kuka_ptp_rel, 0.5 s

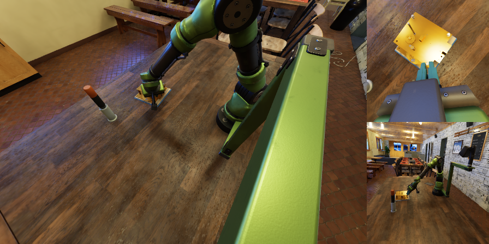R joints -59 30 -33 116 -40 35 87, 411 122 71, 42 -34 -84, -62 -78 1, 8. Camera 19 441 534, 30 -46 -83, -84 -55 0

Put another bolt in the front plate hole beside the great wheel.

PTP_REL {A1 0.03, A2 0.49, A3 0.01, A4 0.05, A5 0.13, A6 -0.53, A7 0.42}
GRIP(0.0)
